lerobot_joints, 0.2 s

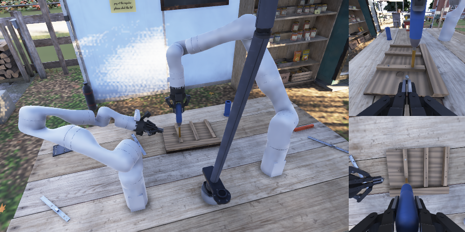R joints 33 33 -26 81 15 70 -67, 395 44 986, 0 -1 -100, -12 -99 1, 32. L joints -56 80 -66 118 13 29 93, 420 159 853, -3 -88 -47, -100 3 1, 2. Camera -545 268 1596, 81 -17 -56, -24 -97 -5
{"right_j1.pos": 32.7, "right_j2.pos": 32.8, "right_j3.pos": -26.0, "right_j4.pos": 80.6, "right_j5.pos": 14.9, "right_j6.pos": 70.3, "right_j7.pos": -67.3, "right_grip.pos": 37, "left_j1.pos": -56.1, "left_j2.pos": 79.7, "left_j3.pos": -66.4, "left_j4.pos": 117.5, "left_j5.pos": 12.9, "left_j6.pos": 28.7, "left_j7.pos": 93.0, "left_grip.pos": 2}

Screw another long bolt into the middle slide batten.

{"right_j1.pos": 32.9, "right_j2.pos": 31.4, "right_j3.pos": -26.1, "right_j4.pos": 77.8, "right_j5.pos": 14.1, "right_j6.pos": 74.2, "right_j7.pos": -66.6, "right_grip.pos": 26, "left_j1.pos": -56.1, "left_j2.pos": 79.7, "left_j3.pos": -66.4, "left_j4.pos": 117.5, "left_j5.pos": 12.9, "left_j6.pos": 28.7, "left_j7.pos": 93.0, "left_grip.pos": 1}
